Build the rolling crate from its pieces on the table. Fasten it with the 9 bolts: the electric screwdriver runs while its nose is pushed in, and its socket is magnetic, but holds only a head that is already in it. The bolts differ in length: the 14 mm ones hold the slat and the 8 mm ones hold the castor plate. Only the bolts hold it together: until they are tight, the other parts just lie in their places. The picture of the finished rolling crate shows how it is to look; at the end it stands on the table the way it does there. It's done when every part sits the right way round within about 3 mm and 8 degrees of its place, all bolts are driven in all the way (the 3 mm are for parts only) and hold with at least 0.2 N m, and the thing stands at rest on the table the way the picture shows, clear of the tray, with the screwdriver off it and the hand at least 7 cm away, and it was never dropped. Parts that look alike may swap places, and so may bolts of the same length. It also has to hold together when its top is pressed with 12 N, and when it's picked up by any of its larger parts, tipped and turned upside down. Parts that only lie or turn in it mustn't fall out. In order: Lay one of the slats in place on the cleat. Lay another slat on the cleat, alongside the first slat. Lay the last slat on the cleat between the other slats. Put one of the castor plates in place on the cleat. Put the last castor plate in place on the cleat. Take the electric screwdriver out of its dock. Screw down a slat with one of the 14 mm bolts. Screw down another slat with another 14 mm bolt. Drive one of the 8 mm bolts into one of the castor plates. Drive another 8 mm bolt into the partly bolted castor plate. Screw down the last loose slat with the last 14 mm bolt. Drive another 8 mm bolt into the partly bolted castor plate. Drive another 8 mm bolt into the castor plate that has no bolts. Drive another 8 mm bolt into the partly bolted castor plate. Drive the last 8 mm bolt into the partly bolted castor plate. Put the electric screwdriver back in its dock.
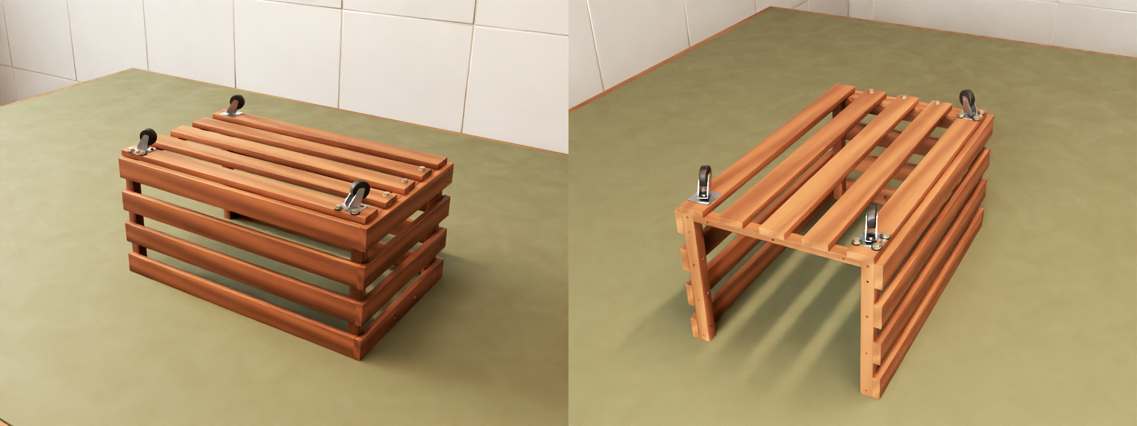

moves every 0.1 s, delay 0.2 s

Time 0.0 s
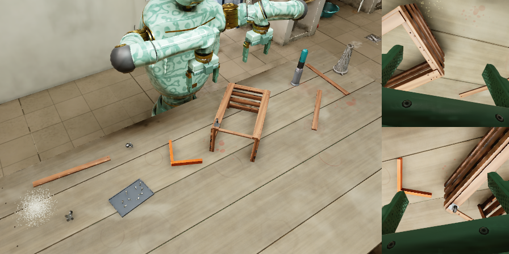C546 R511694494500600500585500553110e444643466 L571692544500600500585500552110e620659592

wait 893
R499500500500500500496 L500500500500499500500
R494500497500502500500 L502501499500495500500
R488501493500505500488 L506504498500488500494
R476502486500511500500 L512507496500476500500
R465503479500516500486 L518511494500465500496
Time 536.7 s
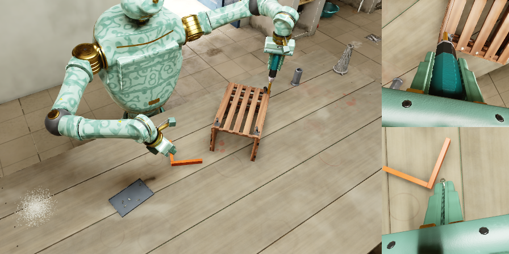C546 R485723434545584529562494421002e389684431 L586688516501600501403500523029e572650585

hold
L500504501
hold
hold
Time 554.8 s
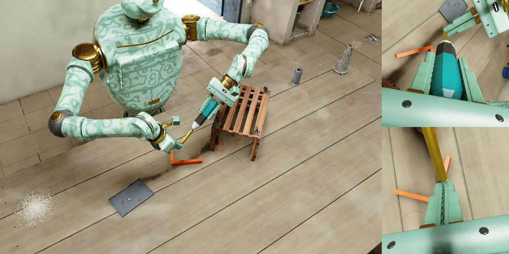C546 R488720436550581531553500415002e390686432 L511693450441572463419451533029e568661538

R501498501 L497500500
L497502499
L496503498
L495504498
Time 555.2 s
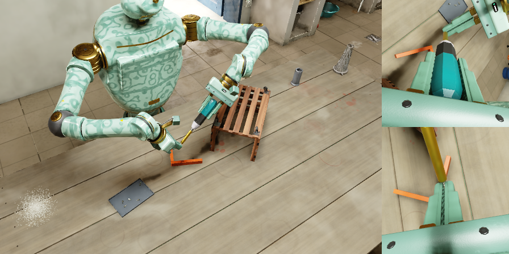C546 R488720436550581531553500415002e390686432 L510693450442572463419451533029e567661538

L495504499
hold
L498500501
L499499501
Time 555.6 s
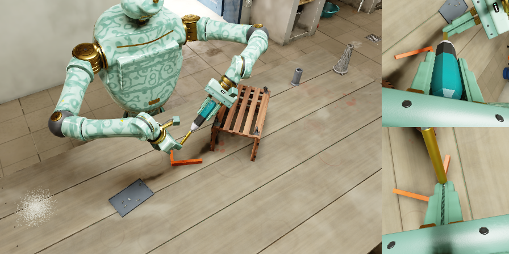C546 R488720436550581531553500415001e390686432 L509694449441572463419451533029e567662537

L500499501
L499499501
hold
hold
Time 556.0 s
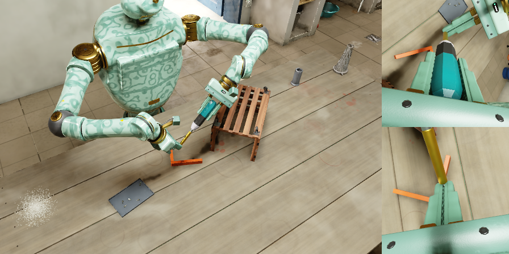C546 R488720436550581531553500415001e390686432 L510693450441572463419451533029e567662538

hold
hold
hold
hold
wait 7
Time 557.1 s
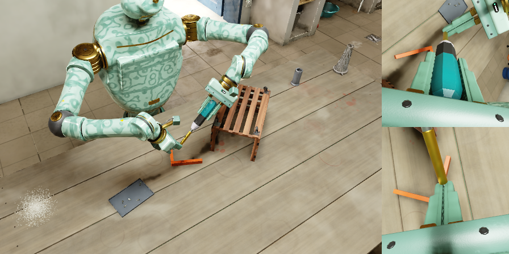C546 R489720436550581531553500415001e390686432 L510693450441572463419451533029e567662538

hold
hold
hold
hold
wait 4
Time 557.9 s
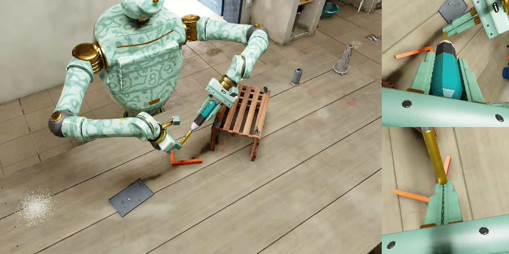C546 R489720436550581531553500415001e390686432 L510693450441572463419451533029e567662538

hold
hold
hold
hold
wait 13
